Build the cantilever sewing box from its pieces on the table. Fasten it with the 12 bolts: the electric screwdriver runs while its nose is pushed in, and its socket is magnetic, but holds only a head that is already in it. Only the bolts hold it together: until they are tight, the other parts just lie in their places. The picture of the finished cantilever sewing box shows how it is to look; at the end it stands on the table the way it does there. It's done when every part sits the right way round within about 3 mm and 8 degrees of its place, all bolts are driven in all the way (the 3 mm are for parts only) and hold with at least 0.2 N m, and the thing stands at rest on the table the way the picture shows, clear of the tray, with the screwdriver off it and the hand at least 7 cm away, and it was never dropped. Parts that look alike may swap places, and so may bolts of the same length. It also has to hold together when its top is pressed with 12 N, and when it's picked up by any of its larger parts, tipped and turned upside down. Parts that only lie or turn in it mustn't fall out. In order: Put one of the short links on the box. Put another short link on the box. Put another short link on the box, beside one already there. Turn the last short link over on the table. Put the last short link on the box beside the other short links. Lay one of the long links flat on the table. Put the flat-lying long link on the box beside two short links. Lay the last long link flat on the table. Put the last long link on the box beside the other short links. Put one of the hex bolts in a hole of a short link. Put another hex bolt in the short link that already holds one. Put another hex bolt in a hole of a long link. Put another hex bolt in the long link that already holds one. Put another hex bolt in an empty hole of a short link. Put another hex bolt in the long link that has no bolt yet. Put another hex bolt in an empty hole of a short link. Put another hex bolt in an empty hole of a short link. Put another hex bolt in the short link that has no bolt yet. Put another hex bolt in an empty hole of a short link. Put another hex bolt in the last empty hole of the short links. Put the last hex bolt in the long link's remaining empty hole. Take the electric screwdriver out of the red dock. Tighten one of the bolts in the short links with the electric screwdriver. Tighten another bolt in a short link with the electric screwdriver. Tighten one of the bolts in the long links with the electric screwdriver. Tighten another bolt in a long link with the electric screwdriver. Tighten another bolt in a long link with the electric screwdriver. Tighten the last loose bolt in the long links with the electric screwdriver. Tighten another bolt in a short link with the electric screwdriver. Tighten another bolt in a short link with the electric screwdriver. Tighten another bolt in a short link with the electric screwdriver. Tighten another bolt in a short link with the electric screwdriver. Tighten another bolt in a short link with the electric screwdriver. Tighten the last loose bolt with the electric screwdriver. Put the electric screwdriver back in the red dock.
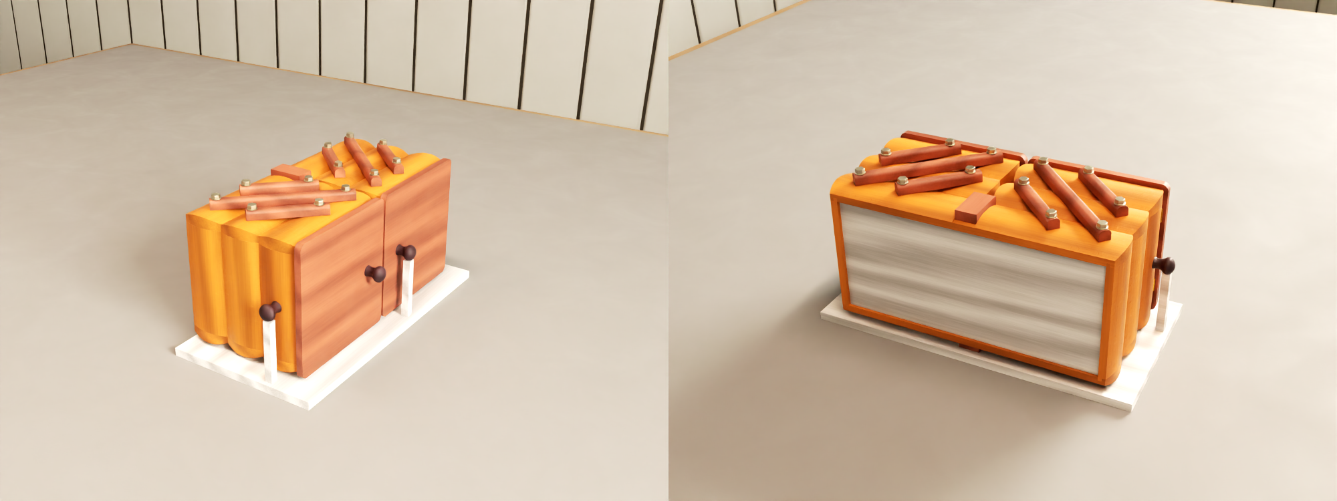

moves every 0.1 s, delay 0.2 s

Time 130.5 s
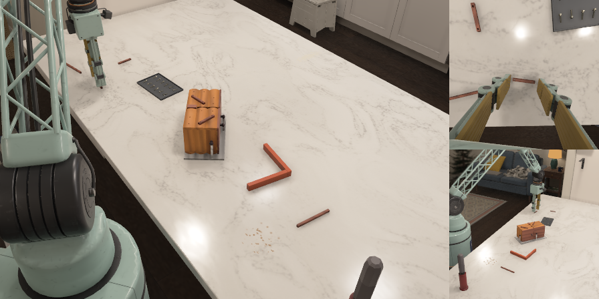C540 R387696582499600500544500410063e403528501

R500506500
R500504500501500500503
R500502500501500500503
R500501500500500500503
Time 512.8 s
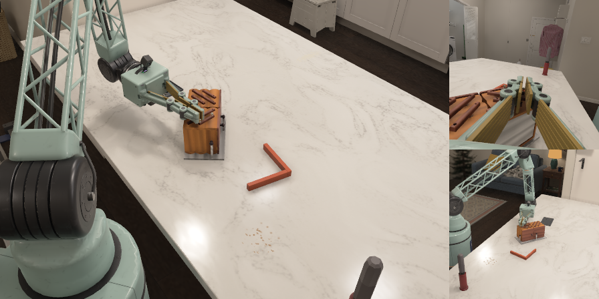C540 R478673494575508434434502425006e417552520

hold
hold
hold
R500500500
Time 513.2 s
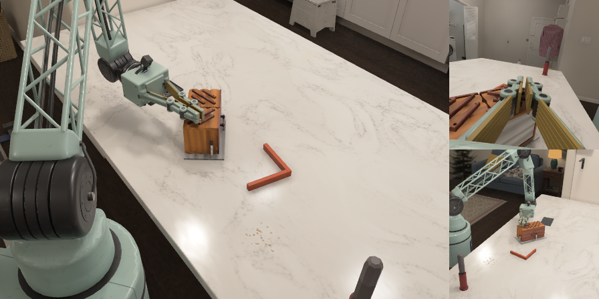C540 R478673494575508434434502425006e417552520

R500499500
R500498500500500500500
R500497500
R500497500
hold
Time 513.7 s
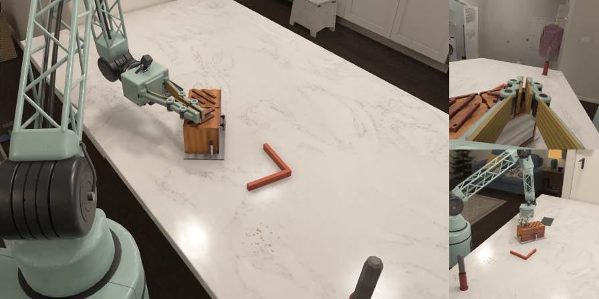C540 R478673494575508434434502425006e417552520

hold
hold
hold
hold
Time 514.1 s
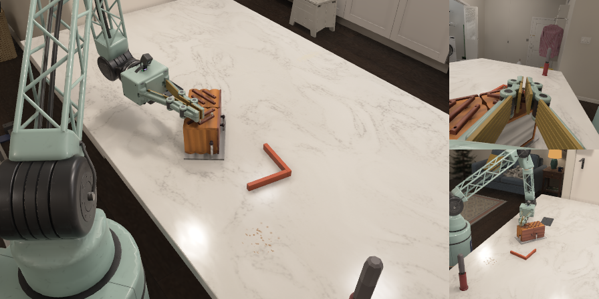C540 R478672494575508434434502425006e417551520

hold
hold
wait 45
R500500500502500500500
R500500500502500501500
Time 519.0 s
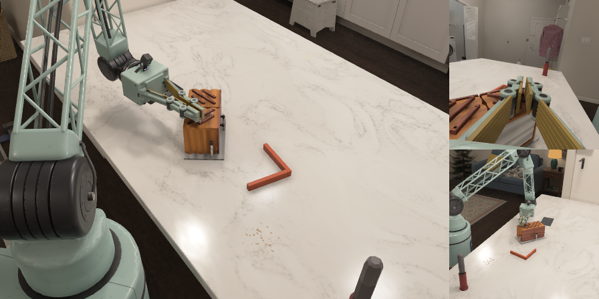C540 R478672494575508434434502425006e417551520

hold
hold
R500500500501500500500
hold
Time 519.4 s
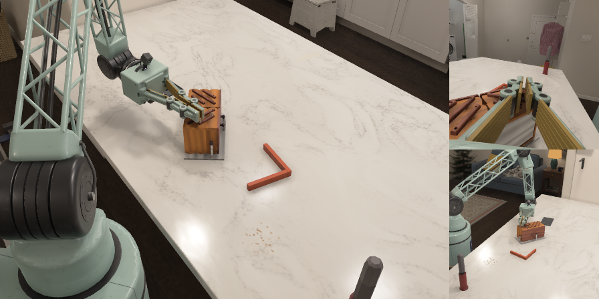C540 R478672494575510434434503425006e417550519

hold
hold
hold
hold
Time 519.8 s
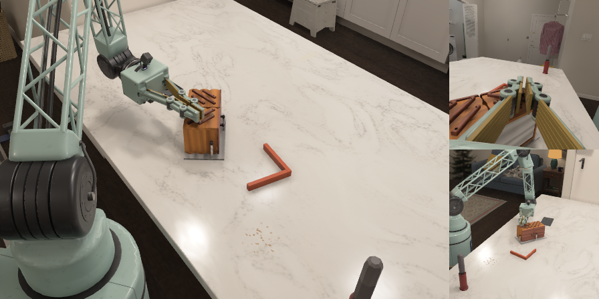C540 R478672494575510435434504425006e417550519

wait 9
R500501500
hold
R500502500
R500502500
R500502500
R500502500
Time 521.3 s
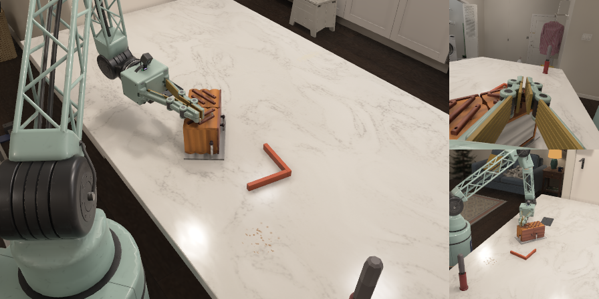C540 R478672494575510435434504425006e417550519

hold
hold
hold
hold
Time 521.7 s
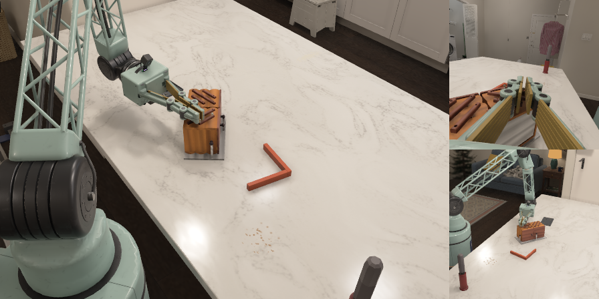C540 R478673494575510435434504425006e417551519

hold
hold
hold
hold
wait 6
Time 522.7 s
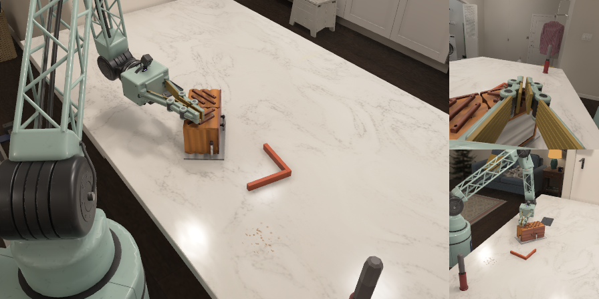C540 R478673494575510435434504425006e417551519

hold
hold
hold
hold
hold
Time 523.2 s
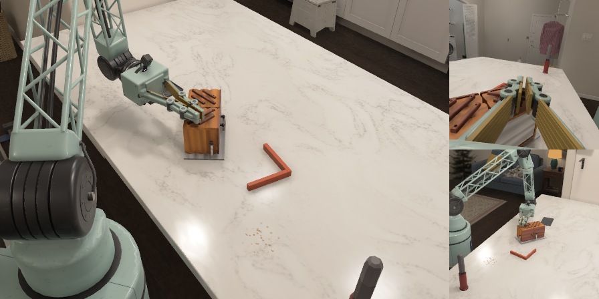C540 R478673494575510435434504425006e417551519

hold
hold
hold
hold
R500501500500500500508
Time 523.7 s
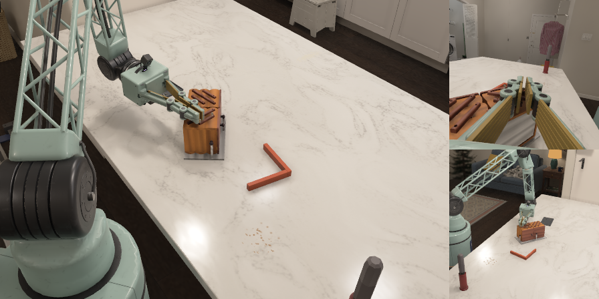C540 R478673494575510435434504425006e417551519

hold
hold
hold
hold
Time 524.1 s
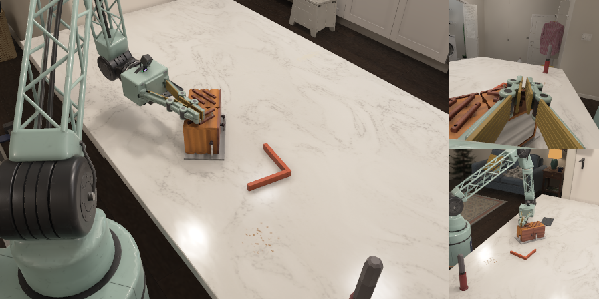C540 R478673494575510435434504425015e417551520

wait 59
R500499500
hold
R500498500
R500498500
